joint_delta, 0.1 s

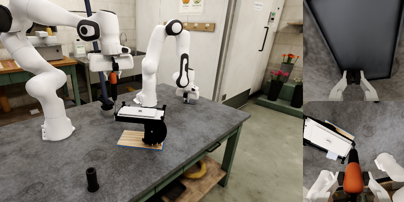R joints 44 -32 -8 140 -5 71 -121, 381 -140 402, 3 0 -100, -34 -94 -1, 34. L joints -56 18 1 164 5 -2 -132, 246 636 16, 0 0 -100, 95 30 0, 6. Camera 1133 -550 649, -69 60 -41, 65 76 2

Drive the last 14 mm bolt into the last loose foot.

R500503501497498505501466 L500499500500500501500494
